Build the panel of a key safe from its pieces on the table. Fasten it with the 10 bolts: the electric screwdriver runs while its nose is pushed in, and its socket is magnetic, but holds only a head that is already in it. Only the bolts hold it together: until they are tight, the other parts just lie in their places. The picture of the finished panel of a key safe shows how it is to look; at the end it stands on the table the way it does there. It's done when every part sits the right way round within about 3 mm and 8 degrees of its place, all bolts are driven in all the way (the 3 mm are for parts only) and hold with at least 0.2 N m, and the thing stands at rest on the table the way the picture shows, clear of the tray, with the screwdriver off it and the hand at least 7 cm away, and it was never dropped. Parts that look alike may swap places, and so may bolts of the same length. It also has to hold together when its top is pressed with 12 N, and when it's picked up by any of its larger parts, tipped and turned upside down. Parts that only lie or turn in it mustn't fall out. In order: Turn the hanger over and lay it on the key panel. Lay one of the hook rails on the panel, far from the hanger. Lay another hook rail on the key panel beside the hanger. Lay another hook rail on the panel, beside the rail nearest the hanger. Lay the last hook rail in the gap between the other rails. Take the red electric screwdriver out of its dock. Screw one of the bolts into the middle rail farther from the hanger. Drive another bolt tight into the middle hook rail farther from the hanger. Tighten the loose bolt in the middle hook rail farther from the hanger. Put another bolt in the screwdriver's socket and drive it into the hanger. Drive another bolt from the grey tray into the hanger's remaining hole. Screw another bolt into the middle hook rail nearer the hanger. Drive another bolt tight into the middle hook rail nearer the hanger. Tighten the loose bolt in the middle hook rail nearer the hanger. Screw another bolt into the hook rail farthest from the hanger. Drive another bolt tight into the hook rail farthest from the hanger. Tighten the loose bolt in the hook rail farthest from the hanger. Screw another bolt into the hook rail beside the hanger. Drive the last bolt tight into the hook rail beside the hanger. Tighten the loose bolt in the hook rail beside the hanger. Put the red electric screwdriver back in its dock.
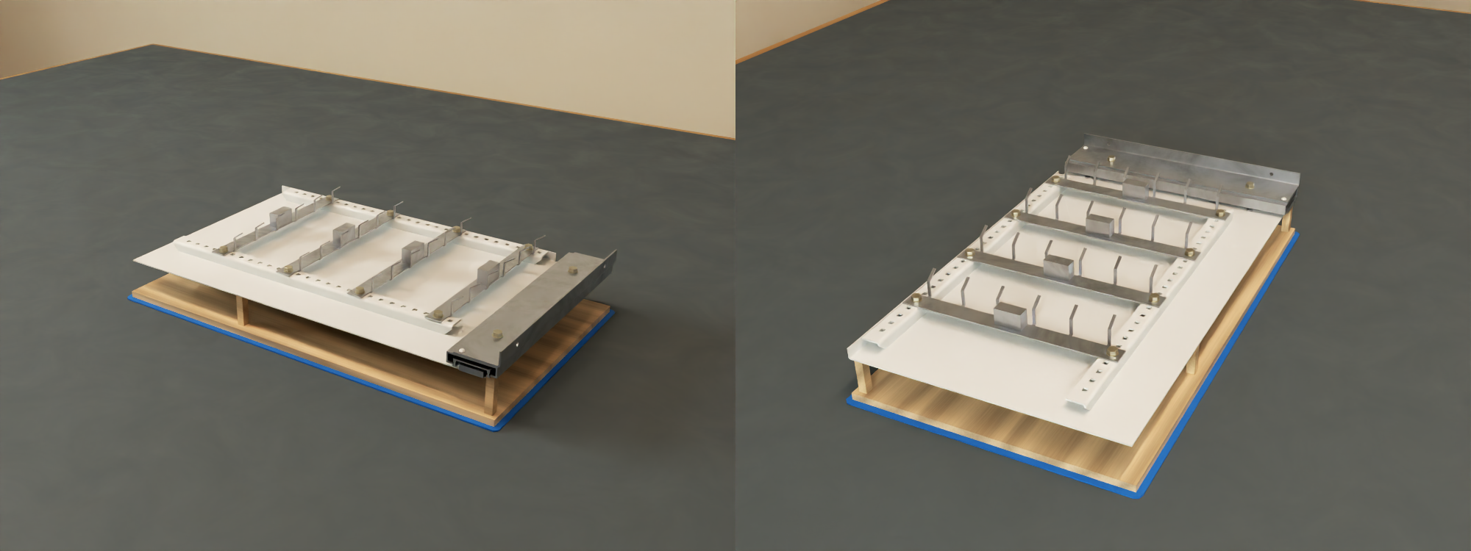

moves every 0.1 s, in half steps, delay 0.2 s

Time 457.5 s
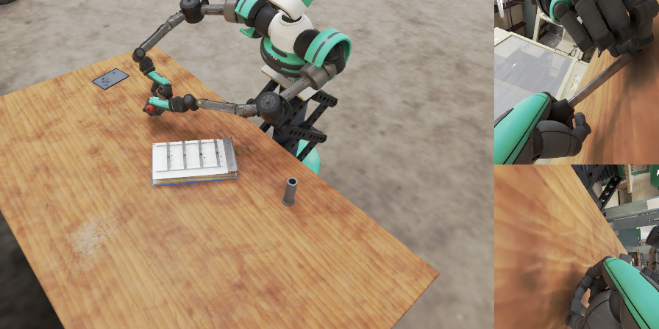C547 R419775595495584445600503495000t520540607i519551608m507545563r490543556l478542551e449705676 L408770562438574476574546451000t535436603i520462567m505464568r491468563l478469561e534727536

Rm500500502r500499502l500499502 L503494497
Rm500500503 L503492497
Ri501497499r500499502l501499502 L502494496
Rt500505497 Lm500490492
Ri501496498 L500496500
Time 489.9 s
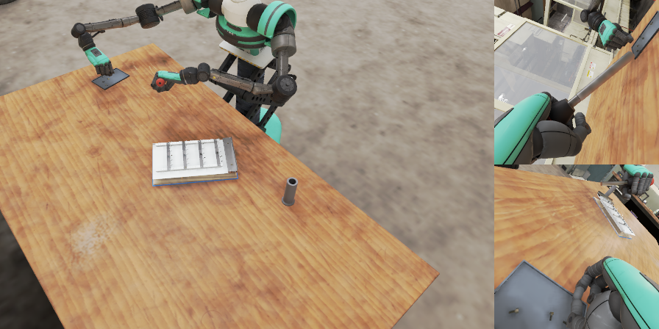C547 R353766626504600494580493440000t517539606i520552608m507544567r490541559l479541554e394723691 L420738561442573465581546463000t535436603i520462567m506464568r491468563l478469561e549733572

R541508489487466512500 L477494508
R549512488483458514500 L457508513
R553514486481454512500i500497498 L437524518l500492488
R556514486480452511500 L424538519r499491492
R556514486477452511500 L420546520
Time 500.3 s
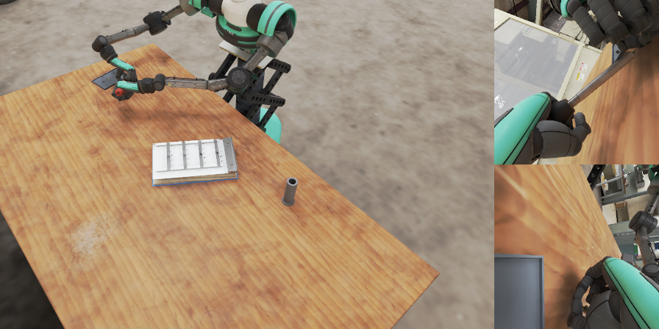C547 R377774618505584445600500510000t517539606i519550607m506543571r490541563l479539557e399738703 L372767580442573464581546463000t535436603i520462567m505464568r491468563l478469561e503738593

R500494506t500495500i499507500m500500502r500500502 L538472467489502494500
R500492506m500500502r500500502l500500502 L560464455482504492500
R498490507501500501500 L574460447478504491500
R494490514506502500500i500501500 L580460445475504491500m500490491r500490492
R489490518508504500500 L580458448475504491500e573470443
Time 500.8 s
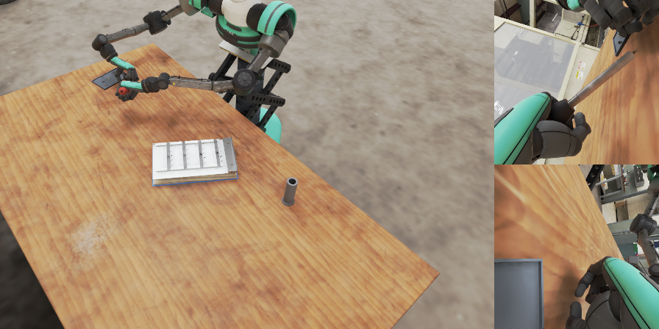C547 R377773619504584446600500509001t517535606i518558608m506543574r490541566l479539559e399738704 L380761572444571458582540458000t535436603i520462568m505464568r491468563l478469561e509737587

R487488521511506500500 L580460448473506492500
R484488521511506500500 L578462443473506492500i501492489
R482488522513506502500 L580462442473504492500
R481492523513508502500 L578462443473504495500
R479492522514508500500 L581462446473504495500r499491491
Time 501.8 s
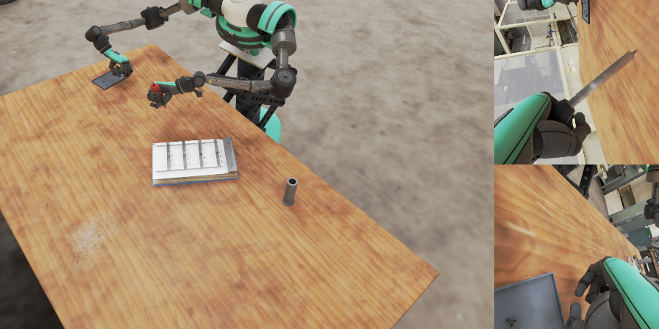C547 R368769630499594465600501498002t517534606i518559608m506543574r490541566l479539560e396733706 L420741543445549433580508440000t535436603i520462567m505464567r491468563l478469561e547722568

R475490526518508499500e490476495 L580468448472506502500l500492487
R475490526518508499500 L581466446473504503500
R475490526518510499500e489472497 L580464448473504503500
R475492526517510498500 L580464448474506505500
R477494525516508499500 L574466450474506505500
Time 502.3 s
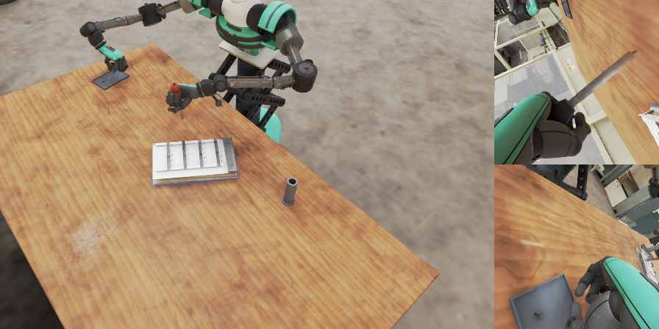C547 R362767637497598480599501490002t517534606i518559608m506543574r490541566l479539560e394729705 L440733530441530425577494437000t535436603i520462567m506464568r491468563l478469561e567714568

R481496521513506499500 L565470456477504505500
R485496516510506499500e495482494 L549482468484502504500
R485496514510506499500 L535494476489502502500
R485494514508504500500 L522506485493502501500
R487496512508504500500 L510514493
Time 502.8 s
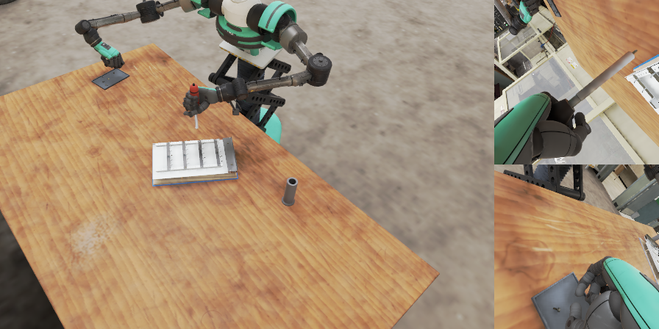C547 R357766643498600492599501483002t517534606i518559608m506543574r490541566l479539560e392724703 L456726520437513423575485436000t535436603i520462567m506464568r490468563l478469561e580709573

R490496510506504500500 L503512500r499490492
hold
hold
hold
hold
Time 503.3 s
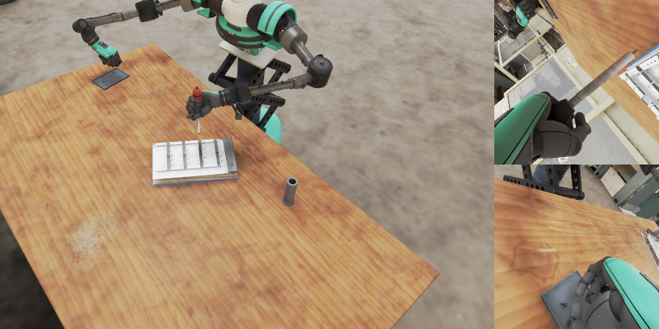C547 R354765645498600497598502481002t517534606i518559608m506543574r490541566l479539560e391722701 L457728518437511423575484436000t535436603i520462567m506464568r491468563l478469561e582712574

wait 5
L501498499r500491491
L503498486
L505496473m499490492
L507496466
L505500470l501491488
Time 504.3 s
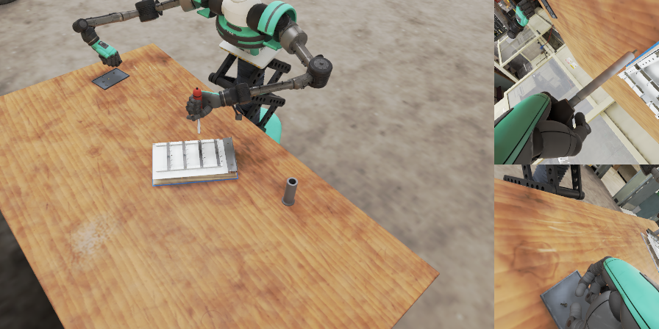C547 R354765645498600497598502481002t517534606i518559608m506543574r490541566l479539560e391722701 L458728516437511423575483436000t535436603i520462567m506464568r491468563l478469561e582712574

L502506482r499491491
L500512494
L501514501
L503512503
hold
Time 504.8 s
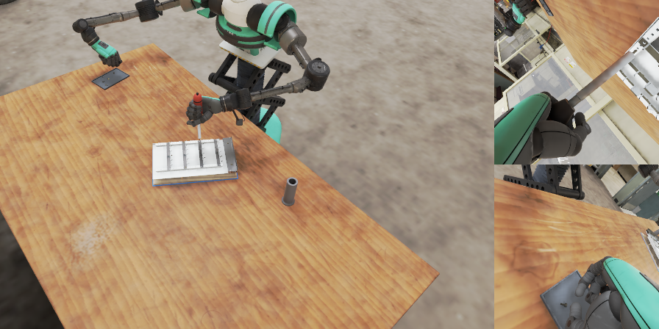C547 R354765645498600497598502481002t517534606i518559608m506543574r490541566l479539560e391722701 L458730511437511423575483436000t535436603i520462567m505464568r491468563l478469561e580715574

L501502501r498491492
hold
hold
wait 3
Lm500490491
hold
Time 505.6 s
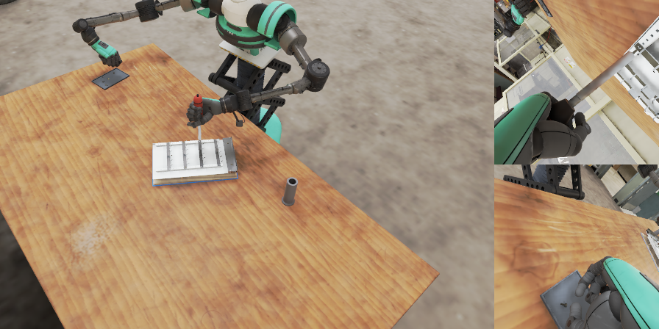C547 R354765645498600497598502481002t517534606i518559608m506543574r490541566l479539560e391722701 L459731512437511423575484436000t535436603i520462567m505464568r490468563l478469561e580716574

Ll500492487
L500500500
L499504501i500492489r499490492
L499508501
L501506501
L501504501
L501504501
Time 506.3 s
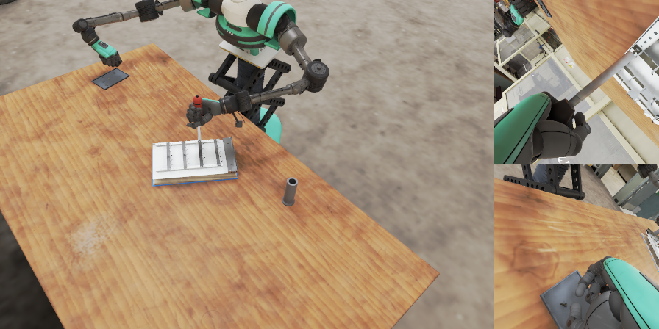C547 R354765645498600497598502481002t517534606i518559608m506543574r490541566l479539560e391722701 L458732512437511423575484436000t535436603i520462567m505464567r491468563l478469561e579717574

Lm500490492
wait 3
Li501492489
hold
hold
L501500499
Lr499491491
L500502500
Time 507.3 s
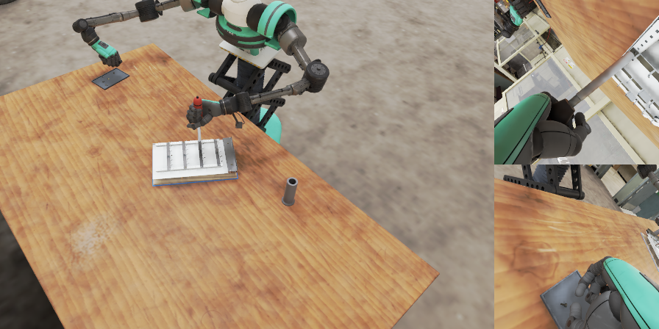C547 R354765645498600497598502481002t517534606i518559608m506543574r490541566l479539560e391722701 L458733512437511423575484436000t535436603i520462567m506464568r491468563l478469561e579718574

L499502499
L497502497
L500500497
L503500497
L506500500
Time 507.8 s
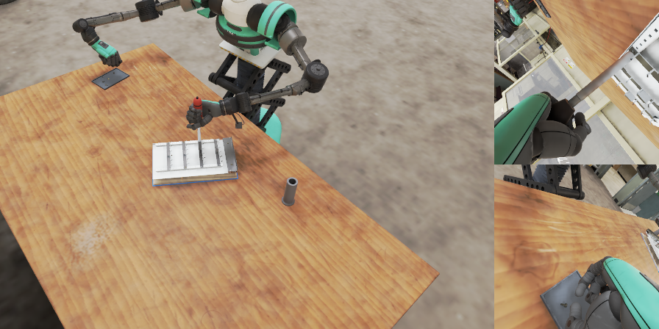C547 R354765645498600497598502481002t517534606i518559608m506543574r490541566l479539560e391722701 L458733511437511423575484436000t535436603i520462567m506464568r491468563l478469561e579718574

L506500503
L504500504500500500500
L500500506
L497498506l500491488
L494498503m499490492
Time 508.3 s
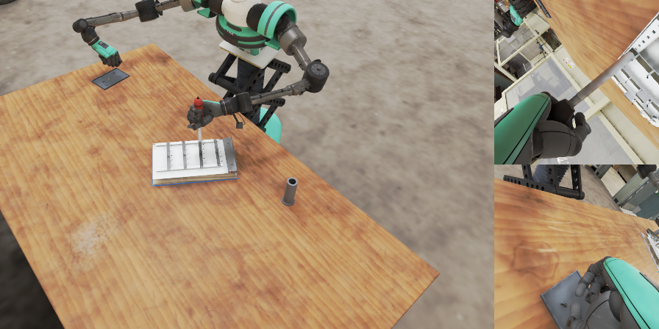C547 R354765645498600497598502481002t517534606i518559608m506543574r490541566l479539560e391722701 L459733511437512423575484436000t535436603i520462567m506464568r491468563l478469561e580718574

L494498500
L496498498
L499498496
L502498496r500490492
L504498496
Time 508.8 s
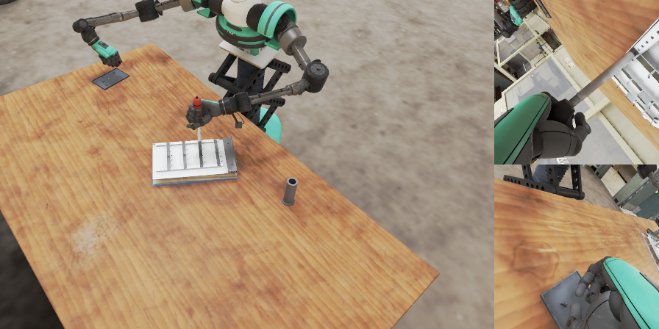C547 R354765645498600497598502481002t517534606i518559608m506543574r490541566l479539560e391722701 L458734512437512423575484436000t535436603i520462567m505464568r491468563l478469561e579718574

L506500497
L506500500
L504500504
Lr499491491
L501498504
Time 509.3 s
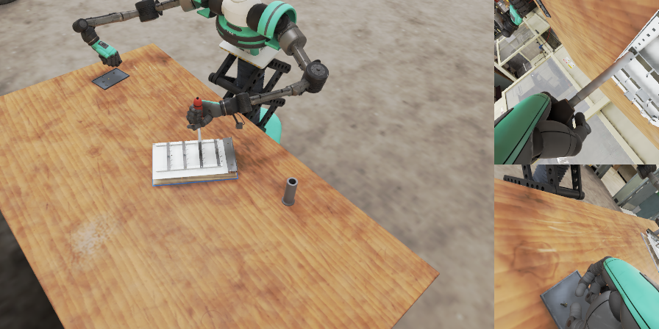C547 R354765645498600497598502481002t517534606i518559608m506543574r490541566l479539560e391722701 L459733511437512423575484436000t535436603i520462567m505464568r491467563l478469561e579718574

L500498503
L497498503m500490491
L496498501r498491492
L496500498
hold
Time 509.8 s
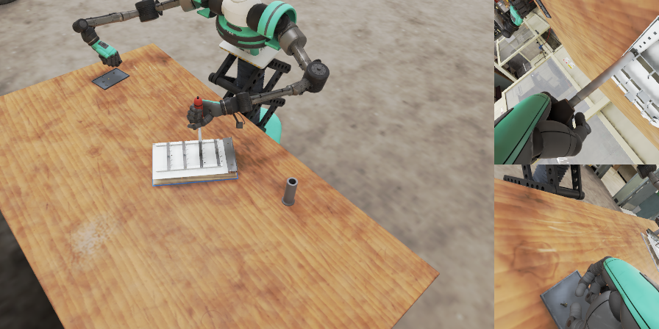C547 R354765645498600497598502481002t517534606i518559608m506543574r490541566l479539560e391722701 L459733512437512423575484436000t535436603i520462567m505464568r491468563l478469561e579718574

L500498497
hold
L503498497
L503498500
hold
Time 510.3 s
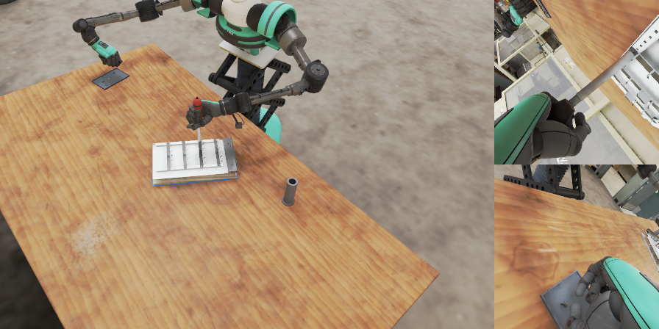C547 R354765645498600497598502481002t517534606i518559608m506543574r490541566l479539560e391722701 L458734511437512423575484436000t535436603i520462567m505464567r490468563l478469561e579718574

L501498501
Lm500490492l500492487
Lr499491491
hold
hold
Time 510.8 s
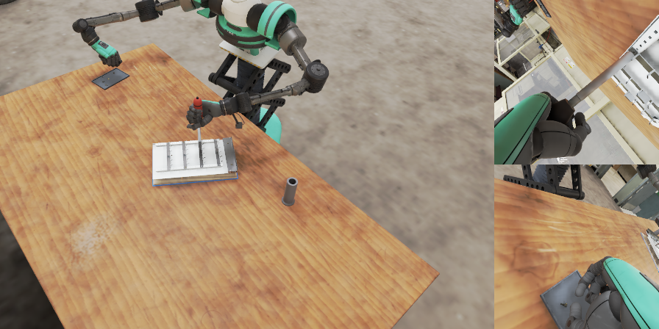C547 R354765645498600497598502481002t517534606i518559608m506543574r490541566l479539560e391722701 L458734511437512423575484436000t535436603i520462567m506464568r491468563l478469561e579718574

hold
L501500501
L501502501
hold
L499502499
L496502498r500490492
L497500497
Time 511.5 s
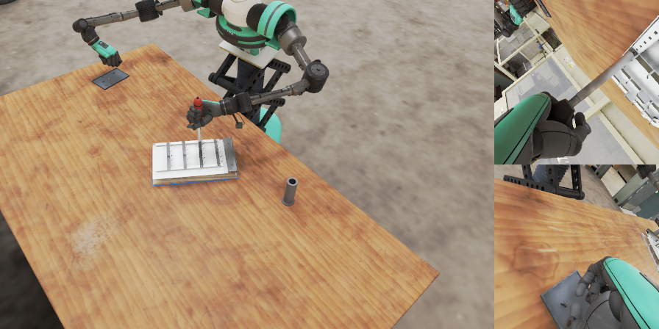C547 R354765645498600497598502481002t517534606i518559608m506543574r490541566l479539560e391722701 L458734511437511423575484436000t535436603i520462567m506464568r491468563l478469561e579718574

L502500496
L506500497
L507500502i500492489
L504502504r499491492l501491488
L503502506
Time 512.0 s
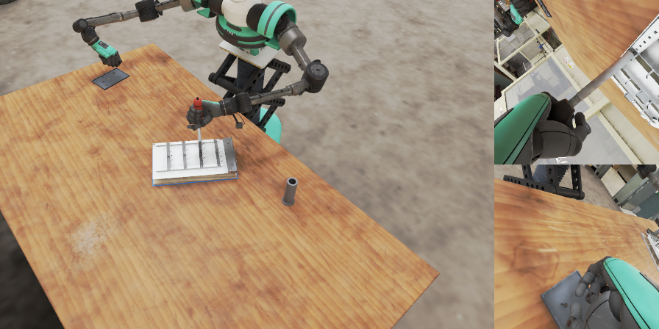C547 R354766645498600497598502481002t517534606i518559608m506543574r490541566l479539560e391722701 L458734511437512423575485436000t535436603i520462568m506464568r491467563l478469561e579718574

L500502506
L497502506r498491492
L496502504
L496502501
L497504500
